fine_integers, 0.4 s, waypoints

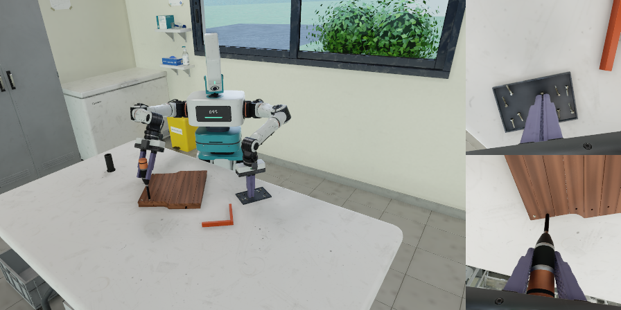R 698 -217 164, 52 -14 -84, 26 97 0, 36. L 586 248 17, 0 -1 -100, 45 -89 0, 2. Base. Camera 1914 384 875, -89 -14 -44, -14 99 -4
69759,-21651,16380,3379,25504,-969,3599,58551,24804,1700,30511,7241,-95,177,0,0,0

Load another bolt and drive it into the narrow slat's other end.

69865,-21725,15915,3394,25542,-978,0,58600,24925,6974,30500,7239,-97,19,1,4,-1
